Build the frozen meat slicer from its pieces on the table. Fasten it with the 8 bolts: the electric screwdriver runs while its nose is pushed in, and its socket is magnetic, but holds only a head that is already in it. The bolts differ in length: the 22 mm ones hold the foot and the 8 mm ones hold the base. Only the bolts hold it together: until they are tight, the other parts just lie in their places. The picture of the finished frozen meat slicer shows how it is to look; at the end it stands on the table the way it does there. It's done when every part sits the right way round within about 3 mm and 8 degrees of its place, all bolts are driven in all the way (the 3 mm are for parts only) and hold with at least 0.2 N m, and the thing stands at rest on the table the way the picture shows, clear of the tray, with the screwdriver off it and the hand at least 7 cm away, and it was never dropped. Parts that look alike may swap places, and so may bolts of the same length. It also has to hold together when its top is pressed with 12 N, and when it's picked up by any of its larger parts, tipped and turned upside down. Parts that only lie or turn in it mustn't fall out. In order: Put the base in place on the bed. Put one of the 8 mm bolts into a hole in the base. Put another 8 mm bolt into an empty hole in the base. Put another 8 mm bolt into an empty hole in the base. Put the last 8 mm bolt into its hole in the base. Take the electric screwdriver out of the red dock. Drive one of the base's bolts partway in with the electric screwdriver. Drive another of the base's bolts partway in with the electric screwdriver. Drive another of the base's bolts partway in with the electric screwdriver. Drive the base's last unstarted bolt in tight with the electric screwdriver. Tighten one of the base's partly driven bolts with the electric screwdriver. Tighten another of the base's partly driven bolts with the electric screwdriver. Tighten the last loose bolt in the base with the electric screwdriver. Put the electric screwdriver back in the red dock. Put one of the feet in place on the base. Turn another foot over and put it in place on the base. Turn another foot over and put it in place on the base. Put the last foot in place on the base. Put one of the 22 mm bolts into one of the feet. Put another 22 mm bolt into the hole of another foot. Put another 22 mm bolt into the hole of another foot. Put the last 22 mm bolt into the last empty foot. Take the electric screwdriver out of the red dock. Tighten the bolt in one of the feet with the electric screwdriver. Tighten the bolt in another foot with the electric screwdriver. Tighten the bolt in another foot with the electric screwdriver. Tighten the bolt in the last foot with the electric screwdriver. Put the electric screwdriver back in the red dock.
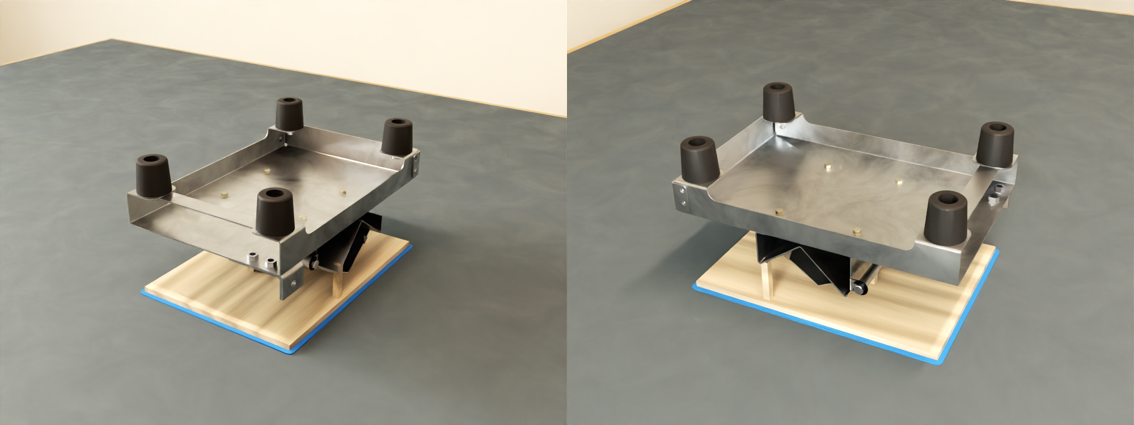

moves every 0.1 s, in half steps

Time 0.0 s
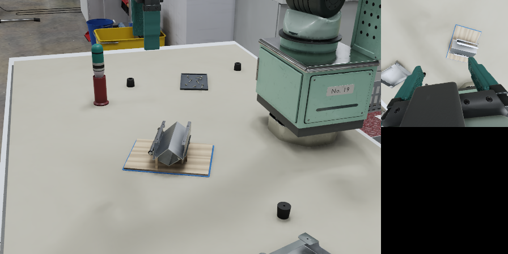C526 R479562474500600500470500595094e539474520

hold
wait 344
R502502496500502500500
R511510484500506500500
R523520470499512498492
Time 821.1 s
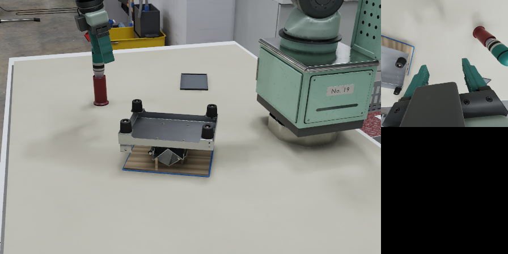C526 R443595554515599509454499589070e506497548

R469478596492500513500
R472476596492500513500
R472478589494500512500
R472480586494500512500
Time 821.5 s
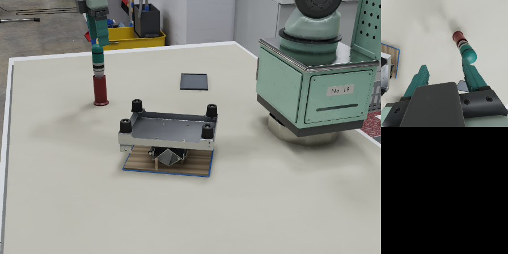C526 R437590574506600503454500589070e506497561

R478492571496500511500
R483506558496500508500
R489518536496500505500
R495526516
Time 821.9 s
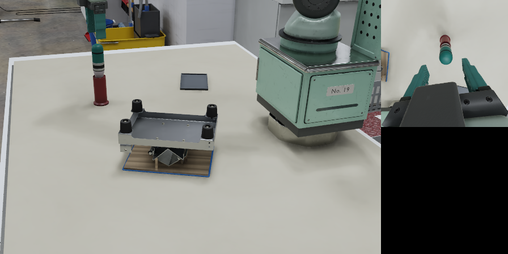C526 R433591586500600500454500589070e506499569

R498520501
hold
hold
hold
hold
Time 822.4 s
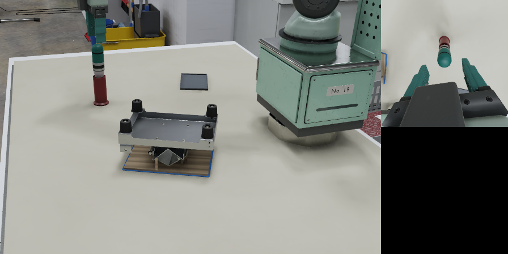C526 R433593587499600500454500589070e505500569

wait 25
R500506500500500500490
R499520498
R499536498
R499550498
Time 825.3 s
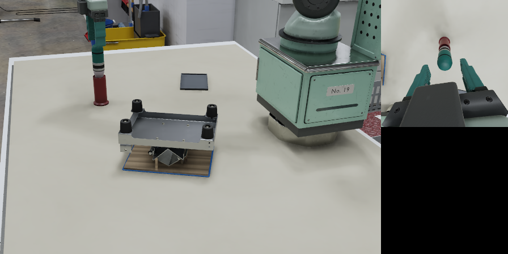C526 R433597586499600500454500589060e504502569

R500556500
R500554500
R500546500
R500534500
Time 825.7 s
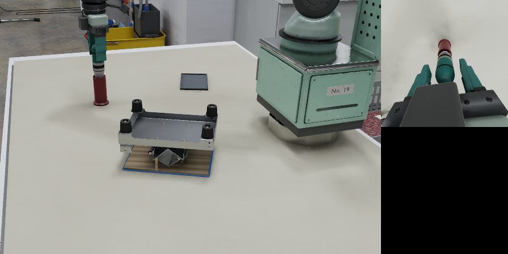C526 R433608586499600500454500589060e501508570

R500524500
hold
R500502500
R500500500500500500460
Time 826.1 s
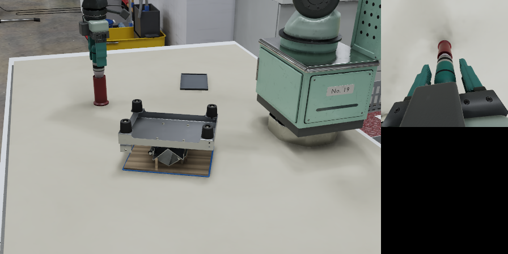C526 R433611586499600500454500589060e501509570

R500500500500500500460
R500500500500500500460
R500500500500500500460
R500500500500500500463
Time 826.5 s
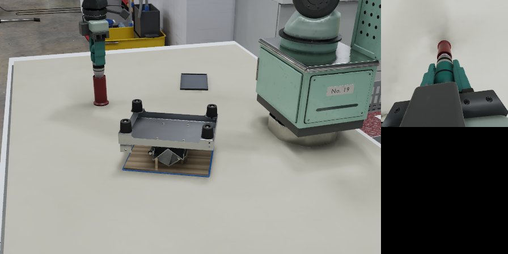C526 R433611587499600500454500589035e500509570

hold
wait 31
R500498500
R500482500
R502462499
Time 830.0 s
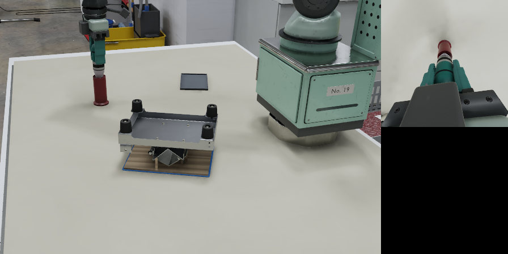C526 R433609586499600500454500589035e501509570

R500440500
R500426500
R500412500
R504406495
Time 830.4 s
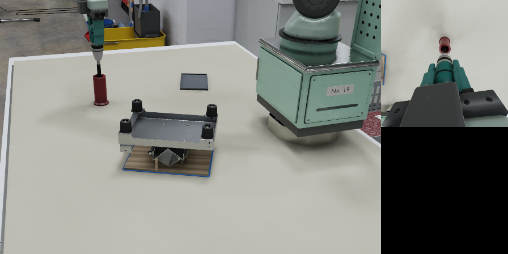C526 R433593586499600500454500589035e505501569

R513416478500502500500
R524432455500504500500
R534454432500506500500
R541478422500506500500
